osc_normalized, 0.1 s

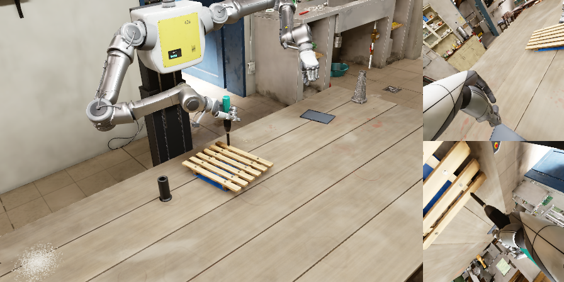R 559 -22 183, 74 63 -25, -66 59 -46, 0, tips 25 83 119, 25 77 89, 6 49 77, -12 46 76. L 542 397 204, 0 0 -100, -91 42 0, 0, tips 18 -39 123, 19 -62 124, 7 -47 80, -11 -44 71. Base. Camera 1603 -912 876, -71 50 -50, 61 79 -7

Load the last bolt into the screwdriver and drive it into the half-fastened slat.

[0.000, 0.000, 0.000, 0.000, 0.000, 0.000, 1.00, 0.000, 0.000, 0.000, 0.000, 0.000, 0.000, 0.000, 0.000, 0.000, 0.000, 0.000, 0.000, 0.000, 0.000, 0.000, 0.000, 0.000, 0.000, 0.99, 0.000, 0.000, 0.000, 0.000, 0.000, 0.000, 0.000, 0.000, 0.000, 0.000, 0.000, 0.000, 0.000, 0.000, 0.000]
